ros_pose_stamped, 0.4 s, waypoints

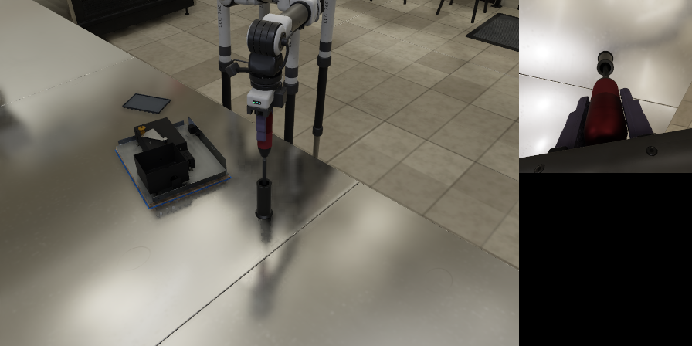R 703 441 271, 0 -1 -100, -96 -29 0, 36. Base. Camera 1404 923 856, -62 -44 -64, -58 82 0
pose: {position: {x: 0.7033, y: 0.4412, z: 0.2711}, orientation: {x: 0.804, y: -0.595, z: 0.004, w: 0.004}}
gripper: {position: 0.0357}
base: {forward: 0.0000, left: 0.0000, turn_left: 0.000}

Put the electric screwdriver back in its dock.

pose: {position: {x: 0.7027, y: 0.4415, z: 0.2151}, orientation: {x: 0.804, y: -0.595, z: 0.004, w: 0.004}}
gripper: {position: 0.0000}
